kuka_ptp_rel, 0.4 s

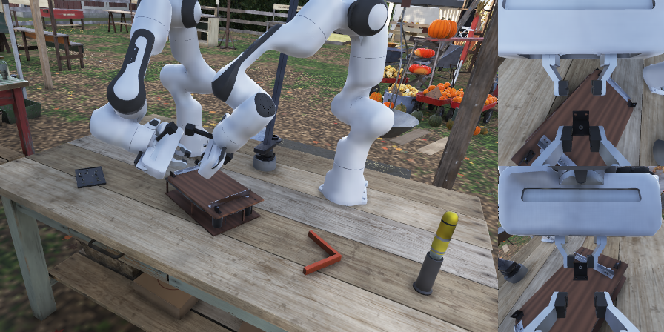R joints 14 20 1 123 69 81 56, 495 -61 207, -43 84 -34, 89 32 -32, 30. L joints 39 7 -3 134 73 36 -88, 475 -6 211, -4 -67 -74, -89 -31 32, 19. Camera 1263 511 648, -82 -38 -43, -45 89 8

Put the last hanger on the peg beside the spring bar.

R: PTP_REL {A1 -0.38, A2 -6.91, A3 -4.49, A4 2.52, A5 -14.82, A6 -6.57, A7 3.73}
R: GRIP(20.2)
L: PTP_REL {A1 1.09, A2 -1.93, A3 -0.13, A4 2.79, A5 -7.98, A6 -3.38, A7 7.14}
L: GRIP(0.4)
